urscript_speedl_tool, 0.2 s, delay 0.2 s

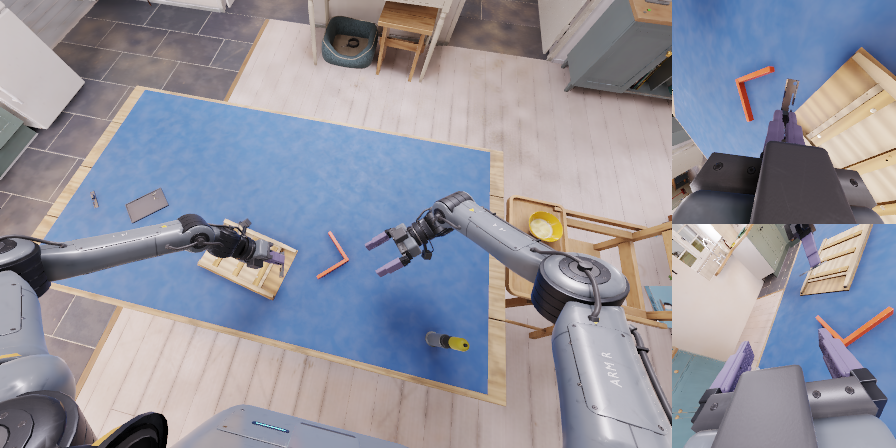R 116 730 175, -83 38 -41, -21 47 86, 94. L -185 810 191, 54 84 -3, -84 53 -8, 7. Base. Camera 932, 0 93 36, 100 0 0

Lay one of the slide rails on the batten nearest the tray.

speedl(in_tool([0.000, 0.000, 0.000, 0.00, 0.00, 0.00]), a=5) # right
rq_move(0) # right
speedl(in_tool([-0.036, 0.208, -0.055, -0.51, -0.02, 0.43]), a=5) # left
rq_move(254) # left
set_base([0.000, 0.000, 0.00])
